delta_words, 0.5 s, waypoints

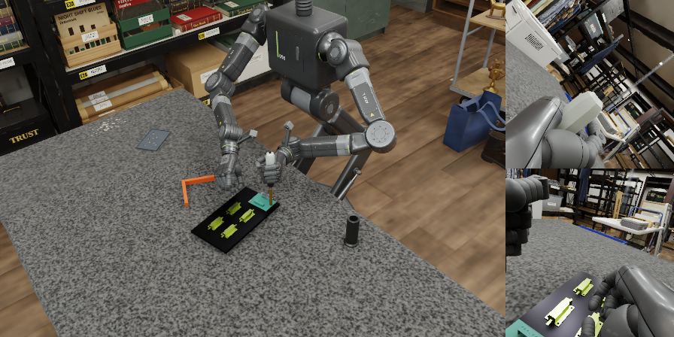R -108 1079 1258, 30 82 -48, -45 -33 -83, 1, tips 18 35 106, 18 59 108, 6 43 74, -10 40 66, -21 39 60. L -56 953 1220, -93 -9 -37, -37 10 92, 0, tips 35 -64 102, 20 -39 66, 5 -38 66, -9 -34 62, -22 -32 59. Base. Camera 1155, -3 61 79, 100 5 0

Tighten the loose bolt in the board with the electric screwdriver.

R right 0 close 1t500500500i500499500m500500500r500500500l500500500 L right 1 down 4 tipaway 0t500499500i500491493m500490493r499492493l500491489 B500500500
